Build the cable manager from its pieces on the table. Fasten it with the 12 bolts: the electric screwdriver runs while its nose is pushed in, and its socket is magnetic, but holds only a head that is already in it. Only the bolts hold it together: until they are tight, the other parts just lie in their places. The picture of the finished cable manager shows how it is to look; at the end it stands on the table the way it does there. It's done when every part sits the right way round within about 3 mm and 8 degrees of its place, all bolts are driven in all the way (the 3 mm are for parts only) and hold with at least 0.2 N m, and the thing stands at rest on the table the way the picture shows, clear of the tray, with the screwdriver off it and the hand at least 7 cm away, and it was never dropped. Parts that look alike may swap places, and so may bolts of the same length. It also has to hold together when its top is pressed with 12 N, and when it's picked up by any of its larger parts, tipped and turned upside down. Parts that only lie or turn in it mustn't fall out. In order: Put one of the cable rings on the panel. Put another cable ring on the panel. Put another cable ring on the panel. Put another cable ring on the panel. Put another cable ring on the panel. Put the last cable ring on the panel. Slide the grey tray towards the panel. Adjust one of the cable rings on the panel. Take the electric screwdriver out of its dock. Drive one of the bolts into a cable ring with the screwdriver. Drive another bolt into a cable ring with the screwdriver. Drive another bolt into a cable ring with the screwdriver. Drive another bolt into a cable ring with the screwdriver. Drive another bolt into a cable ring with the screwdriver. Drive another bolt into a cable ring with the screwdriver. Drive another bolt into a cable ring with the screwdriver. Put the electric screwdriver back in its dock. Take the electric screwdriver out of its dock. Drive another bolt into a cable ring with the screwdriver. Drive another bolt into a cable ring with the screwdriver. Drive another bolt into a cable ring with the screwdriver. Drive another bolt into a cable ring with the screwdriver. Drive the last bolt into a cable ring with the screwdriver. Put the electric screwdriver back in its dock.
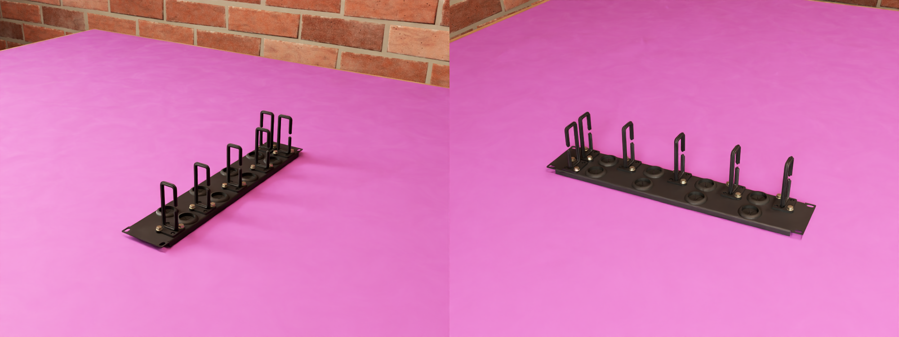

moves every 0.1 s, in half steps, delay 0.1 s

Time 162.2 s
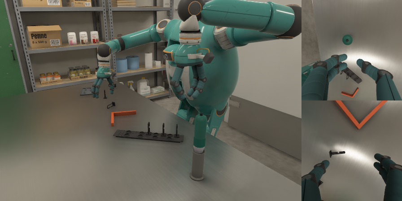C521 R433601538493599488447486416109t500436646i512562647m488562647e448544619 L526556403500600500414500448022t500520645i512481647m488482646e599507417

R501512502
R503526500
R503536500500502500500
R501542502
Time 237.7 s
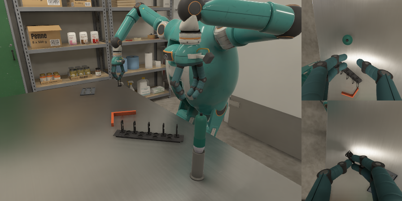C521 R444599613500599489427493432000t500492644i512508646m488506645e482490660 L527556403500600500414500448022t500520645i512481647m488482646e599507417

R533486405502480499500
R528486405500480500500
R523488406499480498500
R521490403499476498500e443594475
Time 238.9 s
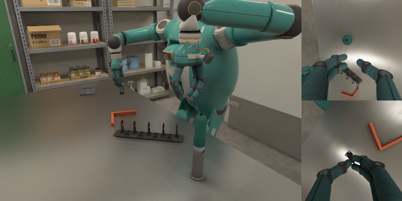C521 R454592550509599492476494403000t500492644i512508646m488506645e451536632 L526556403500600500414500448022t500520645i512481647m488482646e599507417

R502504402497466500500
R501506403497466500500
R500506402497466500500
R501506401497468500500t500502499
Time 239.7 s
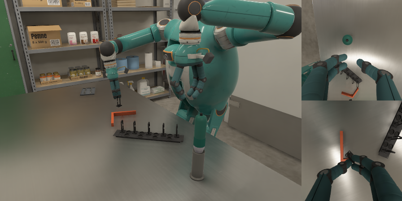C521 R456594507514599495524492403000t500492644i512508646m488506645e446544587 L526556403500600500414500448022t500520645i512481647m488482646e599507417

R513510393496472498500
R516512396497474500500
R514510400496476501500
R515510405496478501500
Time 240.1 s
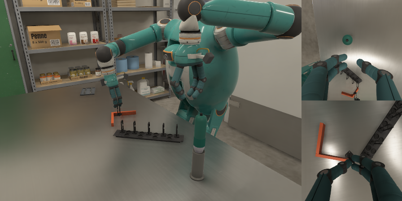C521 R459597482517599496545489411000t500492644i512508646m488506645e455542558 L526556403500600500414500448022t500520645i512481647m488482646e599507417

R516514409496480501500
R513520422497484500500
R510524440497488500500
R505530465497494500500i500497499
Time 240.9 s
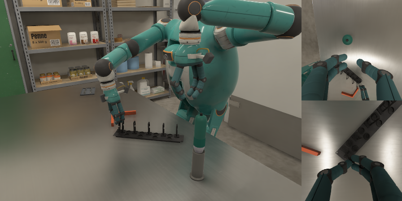C521 R462607463518598496557487419000t500493644i512506646m488506645e474540536 L526556403500600500414500448022t500520645i512481647m488482646e599507417

R500504500
hold
hold
Ri500498499
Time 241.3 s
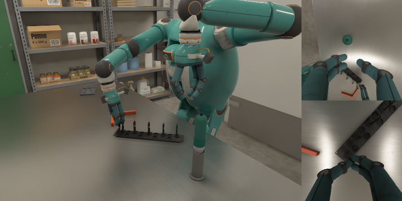C521 R462607463518598496557487419000t500493644i512506646m488505645e474540536 L526556403500600500414500448022t500520645i512481647m488482646e599507417

hold
hold
hold
hold
hold
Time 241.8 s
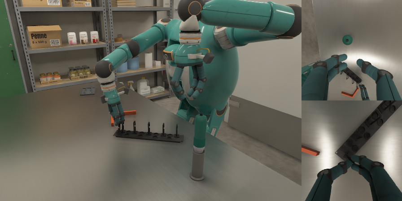C521 R462607463518598496557487419000t500493644i512506646m488505645e474540536 L526556403500600500414500448022t500520645i512481647m488482646e599507417

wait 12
R499502498499500496500
R499504498496500493500
R500504500495502488500
R498506501494502487500
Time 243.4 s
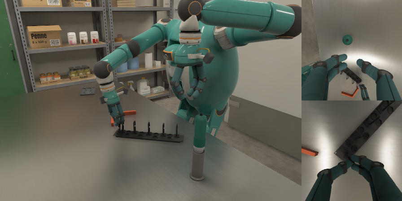C521 R462608463523597494556482419000t500493644i512506646m488505645e474540536 L527556403500600500414500448022t500520645i512481647m488482646e599507417

R500506500494502489500
R502504499496502493500
hold
hold
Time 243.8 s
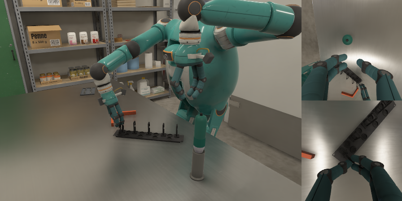C521 R462609462529595491553477419000t500493644i512506646m488505645e474541536 L526556403500600500414500448022t500520645i512481647m488482646e599507417

hold
hold
Rt500501500
hold
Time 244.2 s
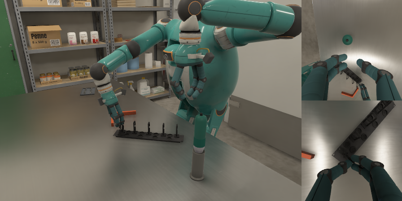C521 R463609462528595491553477419000t500493644i512506646m488505645e475541536 L526556403500600500414500448022t500520645i512481647m488482646e599507417

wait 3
Rm500499500
hold
Rt500502500
hold
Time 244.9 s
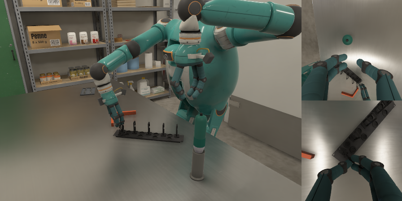C521 R462609462528595491553477419000t500493644i512506646m488505645e475541536 L526556403500600500414500448022t500520645i512481647m488482646e599507417

hold
Rt500502499i500497499m500499500
hold
hold
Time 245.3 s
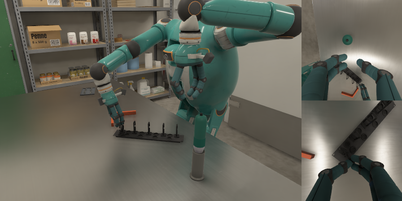C521 R462609462528595491553477419000t500494644i512506646m488505645e475541536 L526556403500600500414500448022t500520645i512481647m488482646e599507417

hold
hold
R501502502498502501500
hold
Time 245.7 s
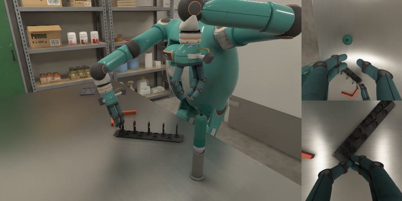C521 R463609462528596491553477419000t500494644i512506646m488505646e474542537 L527556403500600500414500448022t500520645i512481647m488482646e599507417

R497502503500502503500
R498502501500502503500
R500504500
R499504498
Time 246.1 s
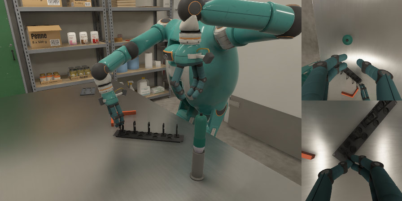C521 R462609463526596490552477418000t500494644i512506646m488505646e472543538 L526556403500600500414500448022t500520645i512481647m488482646e599507417

R499502498t500502499
hold
hold
hold
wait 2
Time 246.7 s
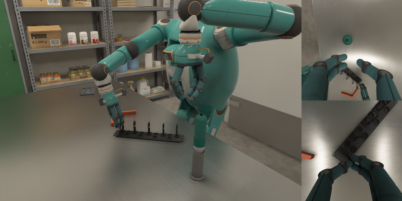C521 R462610463526596490552477418000t500494644i512506646m488505646e473543538 L526556403500600500414500448022t500520645i512481647m488482646e599507417

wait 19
Ri500498500
hold
hold
hold
Rm500498499
Ri500497499
hold
hold
Rm500499500
Rt500503499
hold
hold
hold
hold
hold
hold
hold
hold
hold
hold
hold
hold
hold
hold
hold
hold
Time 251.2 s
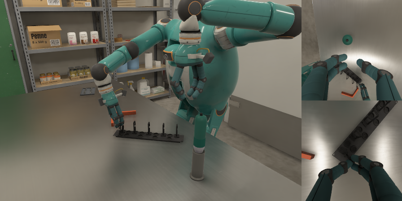C521 R462610463526596490552477418000t500494644i512505646m488504646e473543538 L526556403500600500414500448022t500520645i512481647m488482646e599507417

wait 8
Ri500497498
hold
hold
Ri500497499
hold
hold
hold
hold
hold
R501500502
Rt500502499
R500502500t500501500i500499500m500499500
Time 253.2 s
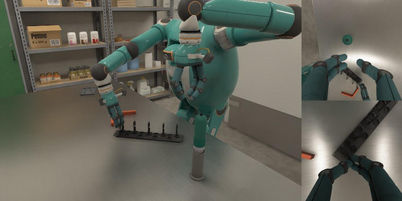C521 R462610463526596490552477418000t500494644i512506646m488504646e473543538 L527556403500600500414500448022t500520645i512481647m488482646e599507417

R500502500t500499500i500501500m500501500
Rt500498500i500502500m500502500
Rt500498500i500502500
Rm500502500
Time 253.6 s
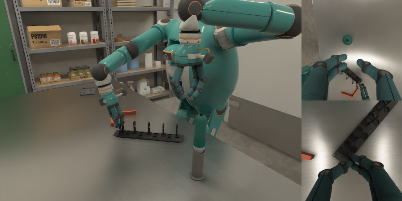C521 R462610463526596490552477418000t500493644i512507646m488505646e473543538 L527556403500600500414500448022t500520645i512481647m488482646e599507417

Rt500497500i500503500m500503500
Rt500496500i500504500m500505500
Rt500496500i500504500m500505500
Rt500496501m500504501
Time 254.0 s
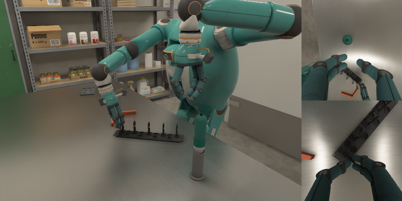C521 R462610463526596490552477418004t500489644i512511646m488510646e473543538 L526556403500600500414500448022t500520645i512481647m488482646e599507417

Rt500495501i500504500m500505501
Rt500494501i500505501m500506501
R503496500t500496500i500504500m500504500
R501486502t500495500i500505500m500505500
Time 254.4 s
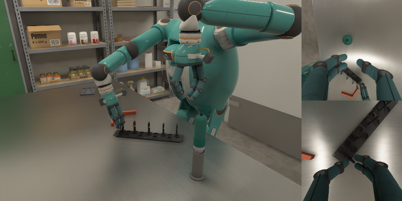C521 R462610463526596490552477418014t500484645i512515647m488515647e473543538 L526556403500600500414500448022t500520645i512481647m488482646e599507417

R498476504500502500500t500497500m500503500
R491468515502506499500t500492500i500508500m500508500
R481464534504512499500t500497500i500504500m500504500e452492545
R471472555506518501500t500490500i500511500m500511500
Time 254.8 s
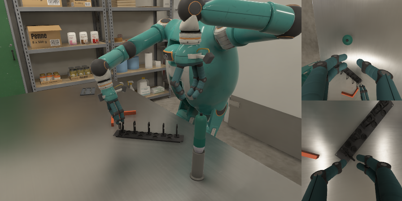C521 R461604465526596490550478416026t500478645i512521646m488521647e469542541 L527556403500600500414500448022t500520645i512481647m488482646e599507417

R461482576507524499500t500497500i500504500m500503500
R456490585509528498500t500490500i500510500m500510500
R452494586510528500500t500492500i500508500m500508500
R455496587508530501500m500508500
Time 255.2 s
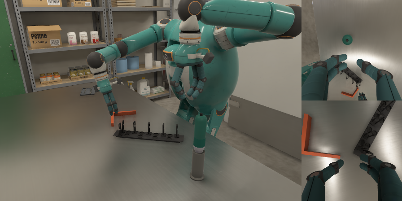C521 R453600481524597491533483407042t500470645i512529647m488529647e456544558 L526556403500600500414500448022t500520645i512481647m488482646e600507417

R456494588508530501500t500496500i500504500
R456494591510530500500e471496584
R454496592510532500500
R453498591508532501500
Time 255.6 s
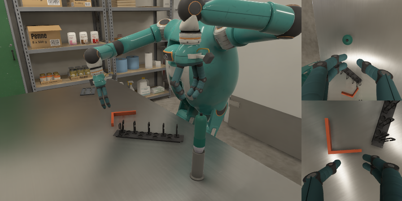C521 R443599500521597492512489401052t500465645i512534647m488534647e449545576 L526556403500600500414500448022t500520645i512481647m488482646e600507417

R454498589508530501500
R457498592507530499500
R458498594507530499500
R458498594508530501500
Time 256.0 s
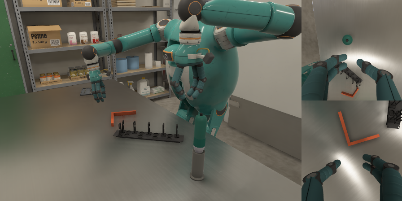C521 R433599520519598492488494401053t500464645i512534647m488534647e445544594 L526556403500600500414500448022t500520645i512481647m488482646e600507417

R457496590508530501500
R460498590507530502500e503480570
R460500590507532502500
R460502590507532502500
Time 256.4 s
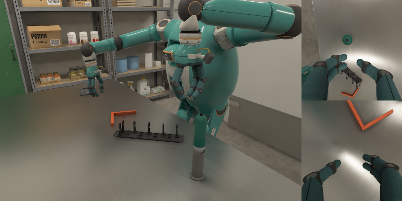C521 R424598540516599494466499406053t500464645i512534647m488534647e446541610 L526556403500600500414500448022t500520645i512481647m488482646e600507417

R460504587506530501500
R460502590507530502500
R460504593507530502500
R461506591505530503500
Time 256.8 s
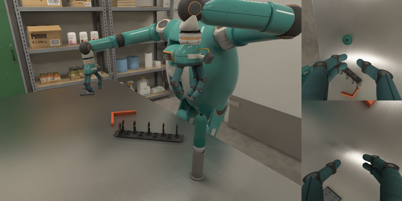C521 R415599560513599495445503417053t500464645i512534647m488534647e448538624 L526556403500600500414500448022t500520645i512481647m488482646e599507417

R462506589505530503500
R460506590505530503500
R460506590504530502500
R461506591504532502500e516480536
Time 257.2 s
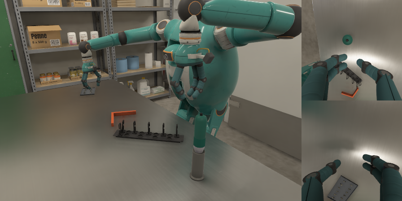C521 R407600579510599496428505431053t500464645i512534647m488534647e452535634 L526556403500600500414500448022t500520645i512481647m488482646e600507417

R464508592505532503500
R464510589505530503500
R466510588504530505500
R465506586504530505500
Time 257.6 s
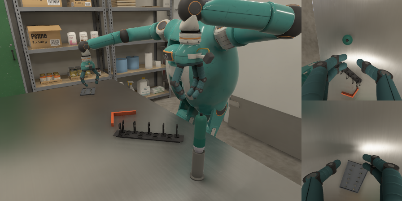C521 R398602601507600497412505453053t500464645i512534647m488534647e456532642 L526556403500600500414500448022t500520645i512481647m488482646e599507417

R464504589503530503500
R464506589503530503500
R463510590504530505500
R463508590504530505500
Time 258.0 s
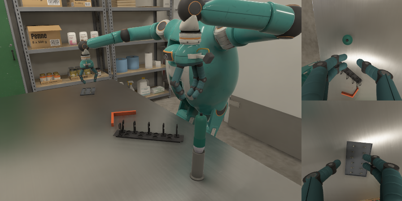C521 R390604620504600498404503474053t500464645i512534647m488534647e458532644 L527556403500600500414500448022t500520645i512481647m488482646e599507417

R465508593504528505500
R470506587503526503500
R473506574503524503500
R478504555503518503500
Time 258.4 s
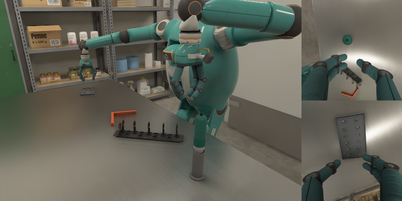C521 R384605637502600498400502492053t500464645i512534647m488534647e457533643 L527556403500600500414500448022t500520645i512481647m488482646e599507417

R487502534503512503500
R493500516
hold
hold
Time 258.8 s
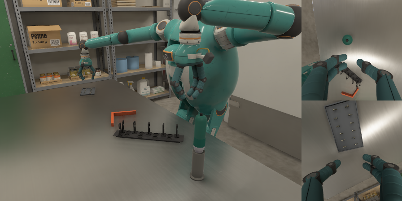C521 R381605643500600499400500499053t500464645i512534647m488534647e455534639 L527556403500600500414500448022t500520645i512481647m488482646e599507417

hold
R501500502
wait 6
R500502500
R500504500
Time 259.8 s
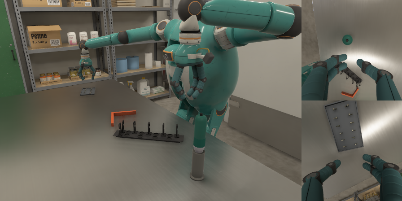C521 R381606643500600500400500499053t500464645i512534647m488534647e455535639 L526556403500600500414500448022t500520645i512481647m488482646e599507417

R498510501
R498520501
R500530503
R499542506502500499500
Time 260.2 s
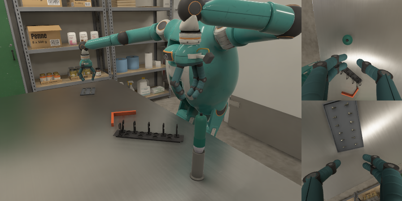C521 R381609643500600499400500499053t500464645i512534647m488534647e454537637 L526556403500600500414500448022t500520645i512481647m488482646e599507417

R499546506
R500542503
R498534504
R498526501
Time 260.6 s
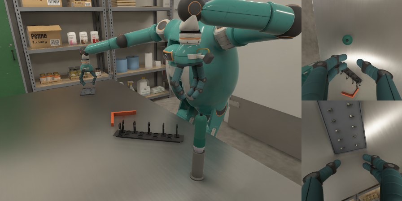C521 R381617644501600500400501499053t500464645i512534647m488534647e452541632 L526556403500600500414500448022t500520645i512481647m488482646e599507417

R500516497
R499510493
R498508488500496500500
R498506478500492500500
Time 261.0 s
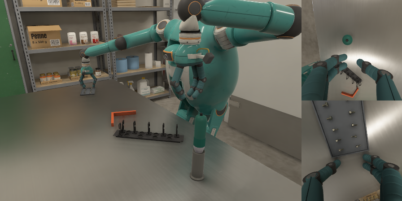C521 R381621644501600500400501499053t500464645i512534647m488534647e451543627 L526556403500600500414500448022t500520645i512481647m488482646e599507417

R497502468500486500500
R496500454498478501500
R495502437497470500500
R498506429497466497500
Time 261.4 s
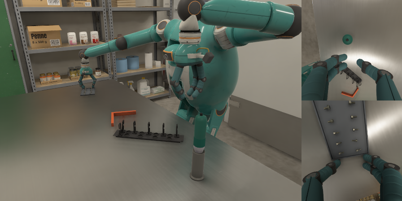C521 R380621640500600501400500490053t500464645i512535646m488534647e452543630 L526555404500600500414500448022t500520645i512481647m488482646e599507417

R500506422497464497500e497496497
R505506421497462497500
R510506421497462497500i500498501
R515506423497462497500
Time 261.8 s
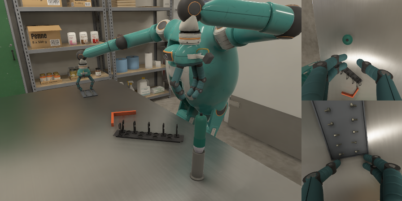C521 R380621628500600501405500467054t500464645i512536646m488534647e452542630 L526556403500600500414500448022t500520645i512481647m488482646e599507417

R517506429497462497500
R524508431497464497500
R530508436497470497500
R535510442497478497500
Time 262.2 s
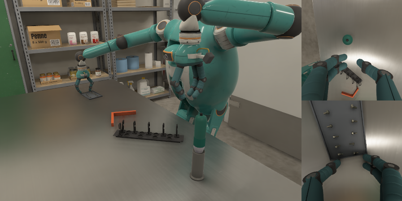C521 R382621616499600501416500445053t500464645i512534646m488534647e452542632 L527556403500600500414500448022t500520645i512481647m488482646e599507417

R541510446499484496500
R548510445499488496500
R552510447
R553510451
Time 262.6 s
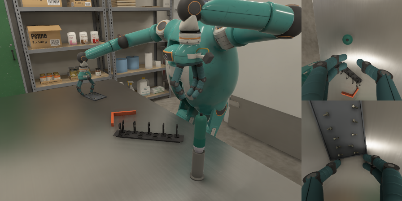C521 R389621606498600501423499436052t500465645i512535646m488534647e455541637 L526556403500600500414500448022t500520645i512481647m488482646e599507417

R553510454i500498501
R556508454
R556508454t500498501
R554508453e503496503
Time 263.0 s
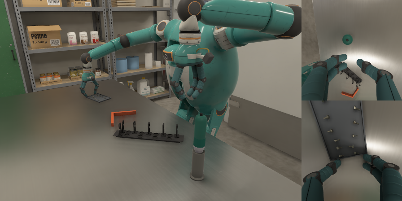C521 R396621600498600501423499436052t500466645i512535647m488534647e456540640 L526556403500600500414500448022t500520645i512481647m488482646e599507417

R551508455i500497500
R547508459t500498500
R540508464t500498500
R531506475
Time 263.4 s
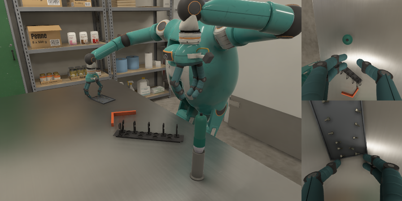C521 R404621593499600501423499436053t500465646i512535647m488534647e457539641 L526556403500600500414500448022t500520645i512481647m488482646e599507417

R523506481t500498500
hold
hold
hold
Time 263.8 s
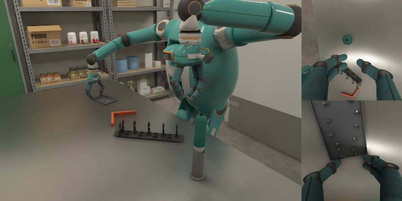C521 R407621590499600501423500436053t500464646i512534647m488534647e457539641 L526556403500600500414500448022t500520645i512481647m488482646e599507417

hold
hold
hold
hold
Ri500499500
hold
Rt500499499
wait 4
Rt500500501
